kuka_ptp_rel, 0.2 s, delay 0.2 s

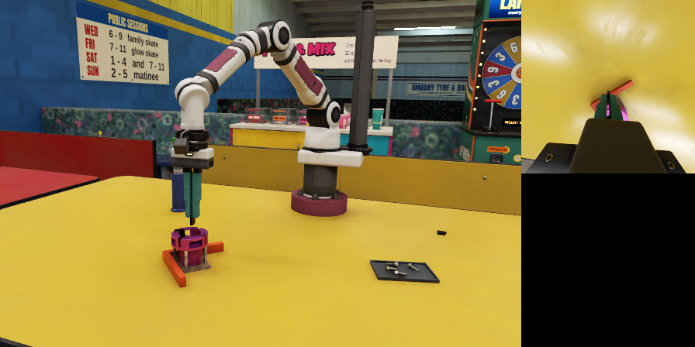R joints 24 46 81 -17 62 131, 437 -196 92, 0 -1 -100, -15 99 -1, 4. Camera 1145 196 340, -93 -31 -20, -32 95 2

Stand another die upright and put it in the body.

PTP_REL {A1 -1.15, A2 1.51, A3 -2.41, A4 -0.20, A5 1.08, A6 2.65}
GRIP(1.4)
